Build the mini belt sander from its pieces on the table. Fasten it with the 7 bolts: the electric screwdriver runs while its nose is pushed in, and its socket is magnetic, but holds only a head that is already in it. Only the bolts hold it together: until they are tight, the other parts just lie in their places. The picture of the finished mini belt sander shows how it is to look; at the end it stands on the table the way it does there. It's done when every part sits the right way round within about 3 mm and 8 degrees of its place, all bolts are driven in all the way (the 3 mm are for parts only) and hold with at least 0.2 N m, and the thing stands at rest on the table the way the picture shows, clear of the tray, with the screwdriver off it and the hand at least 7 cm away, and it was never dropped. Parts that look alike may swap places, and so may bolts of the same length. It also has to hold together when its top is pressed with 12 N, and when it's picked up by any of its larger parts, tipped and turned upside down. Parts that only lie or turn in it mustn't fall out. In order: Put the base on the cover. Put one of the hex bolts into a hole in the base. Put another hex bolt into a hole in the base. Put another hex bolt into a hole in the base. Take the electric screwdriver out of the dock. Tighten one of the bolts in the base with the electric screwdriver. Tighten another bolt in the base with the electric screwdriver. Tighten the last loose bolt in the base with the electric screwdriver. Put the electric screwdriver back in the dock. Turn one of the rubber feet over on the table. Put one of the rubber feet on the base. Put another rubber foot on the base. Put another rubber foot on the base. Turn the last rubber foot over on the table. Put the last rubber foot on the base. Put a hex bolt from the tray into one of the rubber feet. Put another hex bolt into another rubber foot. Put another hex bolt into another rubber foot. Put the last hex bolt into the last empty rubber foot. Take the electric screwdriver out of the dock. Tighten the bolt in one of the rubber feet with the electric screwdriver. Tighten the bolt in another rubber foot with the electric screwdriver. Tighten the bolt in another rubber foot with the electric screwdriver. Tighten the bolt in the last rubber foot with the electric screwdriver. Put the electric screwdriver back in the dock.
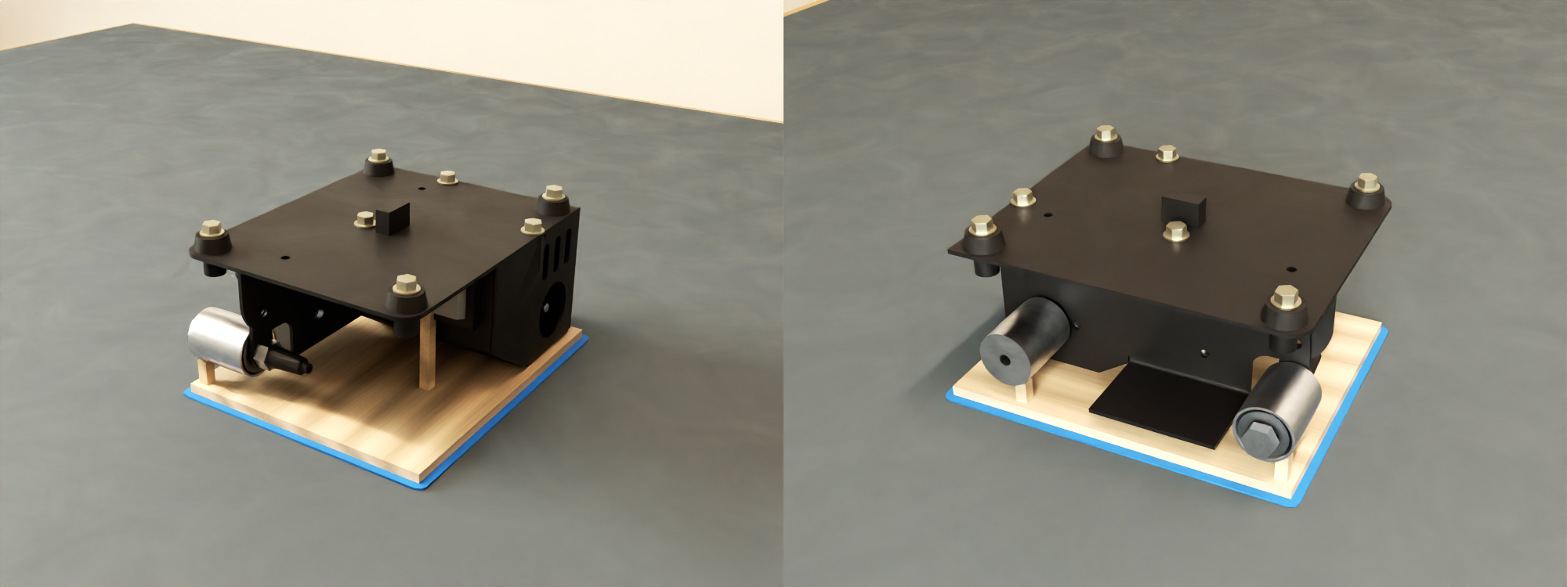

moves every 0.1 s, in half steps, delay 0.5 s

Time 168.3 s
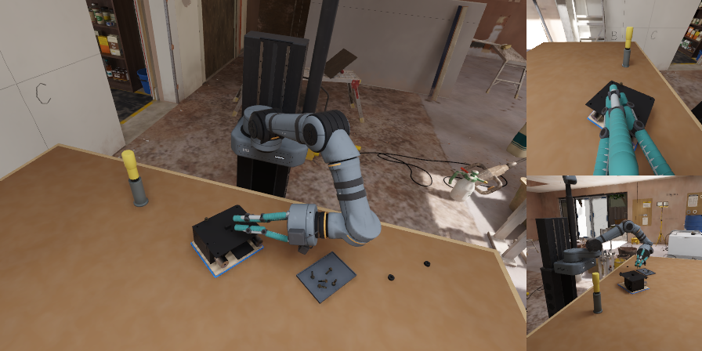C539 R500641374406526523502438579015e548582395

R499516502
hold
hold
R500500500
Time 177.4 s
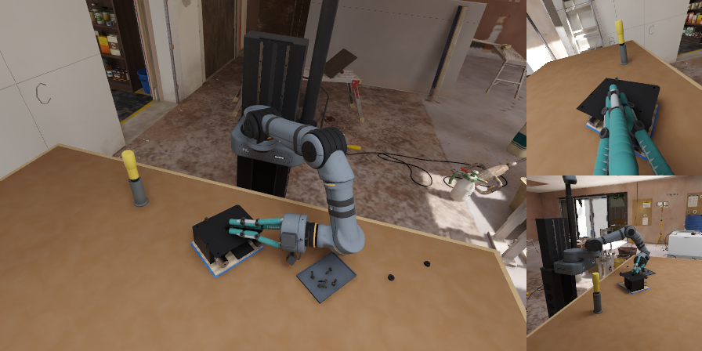C539 R497652379405519524512452587015e549592393

hold
hold
hold
hold
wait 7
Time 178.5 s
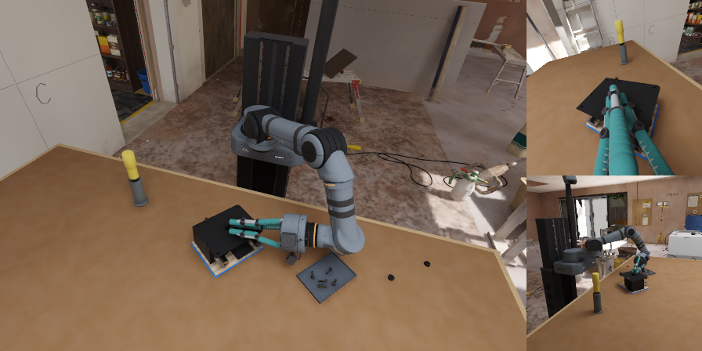C539 R497652379405519524512452587015e549592393

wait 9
R500500500500500500514
R500500500500500500505
hold
hold
hold
hold
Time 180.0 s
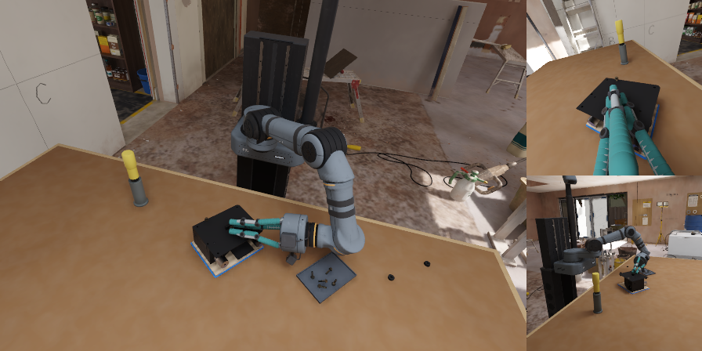C539 R497652379405519524512452587015e549592393

hold
hold
hold
hold
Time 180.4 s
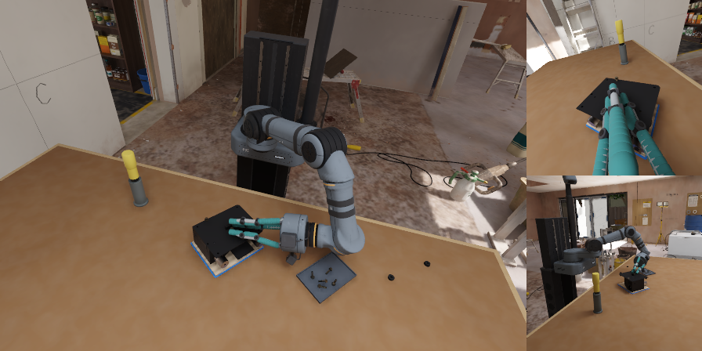C539 R497652379405519524512452587020e549592393

hold
hold
hold
hold
